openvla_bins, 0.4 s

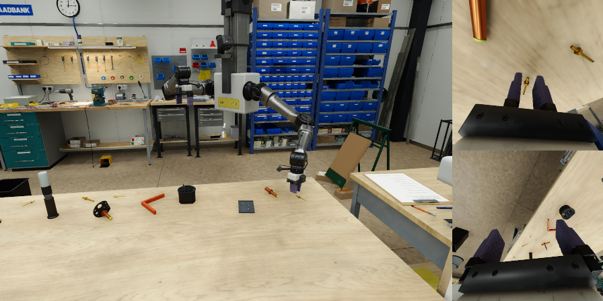R -247 -285 1560, 1 95 31, 73 21 -65, 94. L 371 209 1408, 1 95 32, 74 -22 64, 23. Base. Camera 689, -1 -95 -32

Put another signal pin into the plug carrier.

128 128 128 128 128 128 255 129 145 134 128 128 128 62 128 128 128
